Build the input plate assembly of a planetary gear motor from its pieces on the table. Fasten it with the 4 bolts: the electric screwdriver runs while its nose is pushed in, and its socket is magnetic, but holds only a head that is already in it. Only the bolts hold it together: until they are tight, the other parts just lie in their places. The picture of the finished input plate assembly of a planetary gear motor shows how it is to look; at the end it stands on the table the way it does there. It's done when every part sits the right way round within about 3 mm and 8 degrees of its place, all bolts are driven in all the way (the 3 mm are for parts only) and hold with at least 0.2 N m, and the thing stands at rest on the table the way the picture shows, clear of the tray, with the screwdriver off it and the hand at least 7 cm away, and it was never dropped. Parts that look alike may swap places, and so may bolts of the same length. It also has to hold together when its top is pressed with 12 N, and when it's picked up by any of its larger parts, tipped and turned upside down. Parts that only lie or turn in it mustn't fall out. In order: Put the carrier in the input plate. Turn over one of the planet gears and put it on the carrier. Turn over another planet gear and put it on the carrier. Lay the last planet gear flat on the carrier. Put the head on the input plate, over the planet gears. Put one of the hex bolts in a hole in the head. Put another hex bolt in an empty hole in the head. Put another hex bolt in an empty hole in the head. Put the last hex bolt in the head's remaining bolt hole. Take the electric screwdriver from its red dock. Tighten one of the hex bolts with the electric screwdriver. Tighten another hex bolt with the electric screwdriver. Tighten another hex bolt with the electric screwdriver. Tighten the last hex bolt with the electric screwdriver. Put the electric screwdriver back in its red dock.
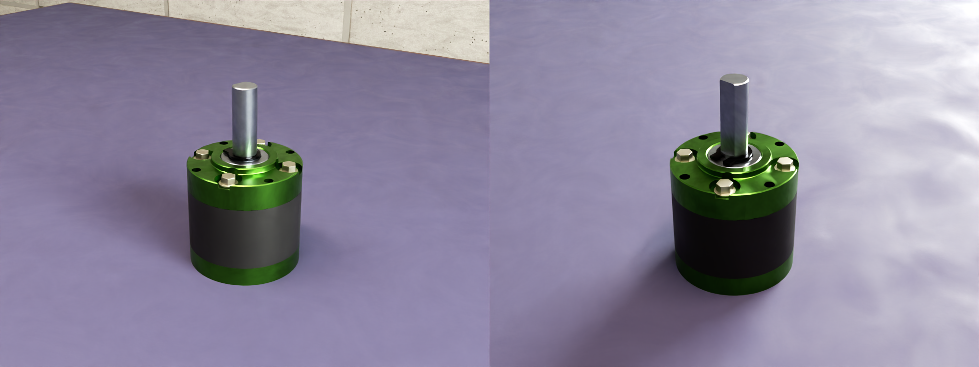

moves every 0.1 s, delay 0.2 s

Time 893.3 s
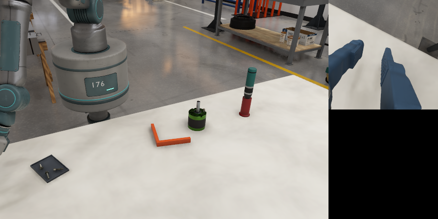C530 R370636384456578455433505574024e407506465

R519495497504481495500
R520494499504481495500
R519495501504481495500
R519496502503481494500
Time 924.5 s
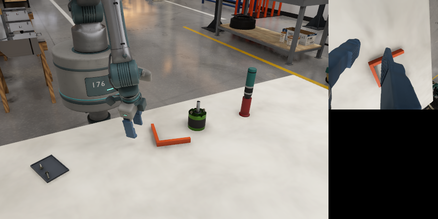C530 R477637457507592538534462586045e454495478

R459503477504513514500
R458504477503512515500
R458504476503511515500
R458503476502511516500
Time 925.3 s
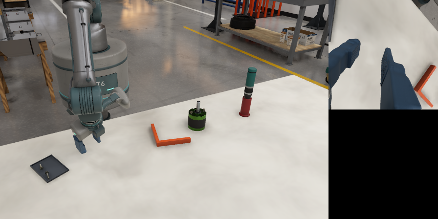C530 R441641438487586549574476562045e439509465

R458506474498511516500
R458505476497511515500
R461504478497510513500
R466504481496508511500
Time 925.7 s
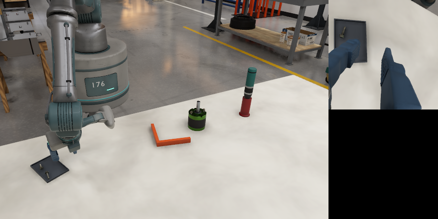C530 R424643427477582552587494549045e432519460

R472505484497506509500
R480506488497504506500
R487508492498502503500
R493507496
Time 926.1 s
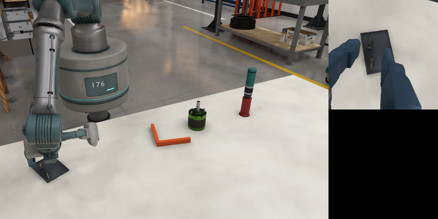C530 R410645419472580552592508538045e426528457

hold
hold
hold
hold
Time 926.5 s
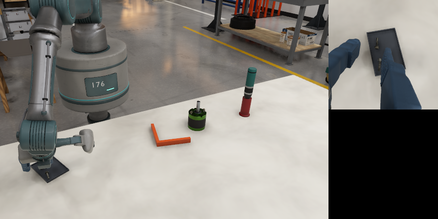C530 R407648418471580552592510537045e424532455

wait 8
R497499500
R493500498500501501500
R490502497
R490503497
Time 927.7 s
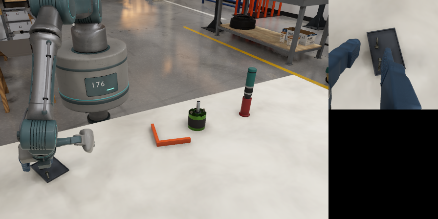C530 R407648417471581551592510537045e424532456

R492505498
R495506499
R498507501
R500505501499500500500
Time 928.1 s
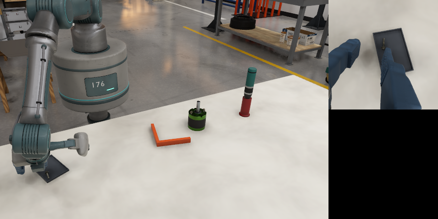C530 R403650416471580552593510536045e421536455

R501504502
R502501502
R504499503
R505499504
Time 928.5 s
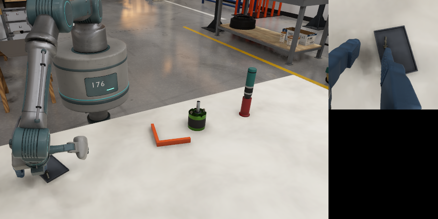C530 R403653416471581552593511536045e421538455

R505499504
R504499504
R504498504
R505498504
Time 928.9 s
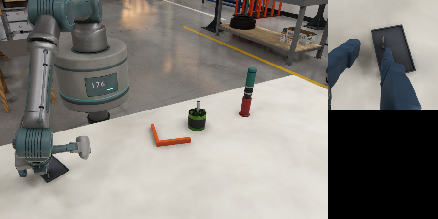C530 R404653417471581551593511536045e422537455

R504498503
hold
R500497501
R499496501
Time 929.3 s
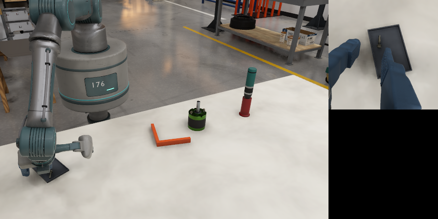C530 R406653417471581551593511536045e423536455

R499494501
R499492501
R500489501
R500486502
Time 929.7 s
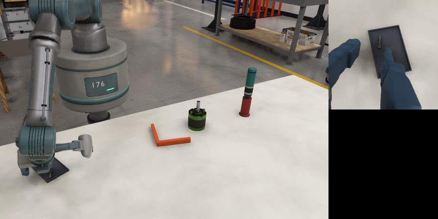C530 R406652417471581551593511536045e423536455

R501488502
hold
hold
hold
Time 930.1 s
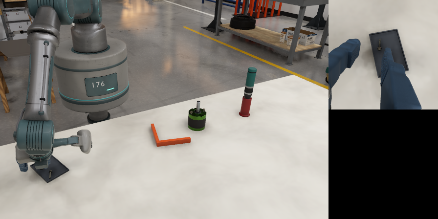C530 R405648417471581551593511536045e423532456

hold
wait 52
R500497502500501499500
R501493502499504497500
R502490502499508495500
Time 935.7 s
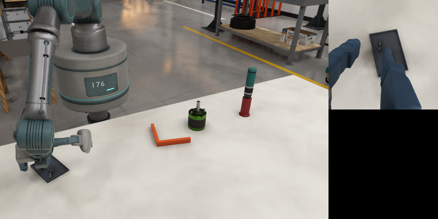C530 R406648417471581551593511536045e423532456

R503491501499513493500
R503493501499516491477
R503495501498517489500
R504495502498517489500
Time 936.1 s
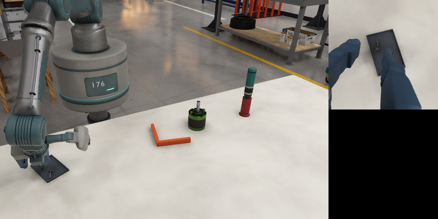C530 R406645418481583553596505526045e419530456

R504495502499517489500
R504495501500517489500
R504495501500517489500
R504495501500517489500
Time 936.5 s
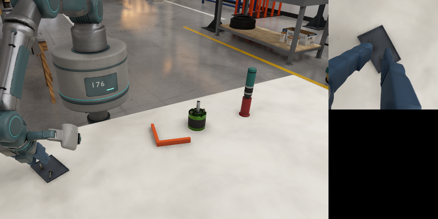C530 R408644418507585553600491502023e411528457

R504495501500517489500
R503495500500517489500
R503494500500517489500
R504493500501516489500
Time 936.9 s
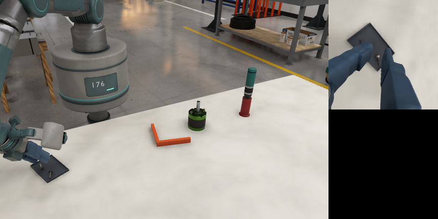C530 R409642417532582548595476479022e402528458

R504494500501516489500
R504495500501517489500
R503495500502517489500
R502494500502517489500
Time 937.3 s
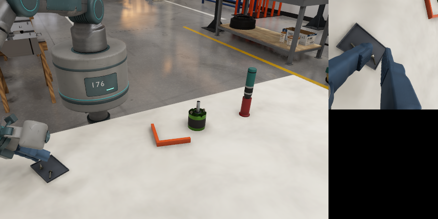C530 R410640417554575538582462458022e394528460

R503495500502517489500
R503495500502517489500
R503495500503516489500
R503494500503516489500
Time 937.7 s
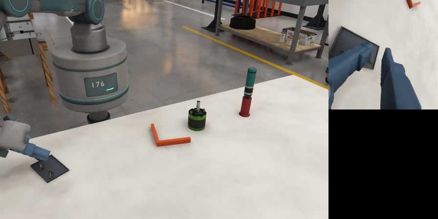C530 R411639416573564525563452439022e387528462

R502494500503516489500
R502495500504517489500
R502496500504517490500
R503497500504516490500
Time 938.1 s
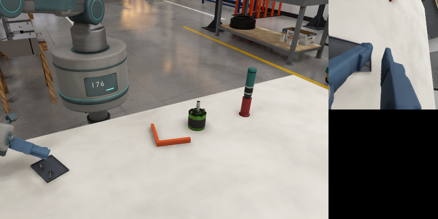C530 R412637415586551508539447425022e380529464

R502497499505516490500
R502498499505516490500
R501499500505517490500
R501500500505517491500
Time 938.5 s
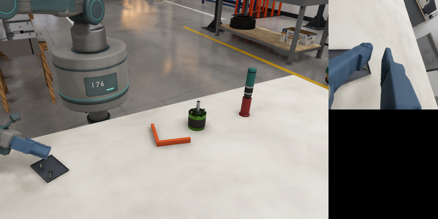C530 R413636415592538490512448415022e376531466

R501500500506517491500
R501500499506516491500
R500501499506517491500
R500500498506517492500
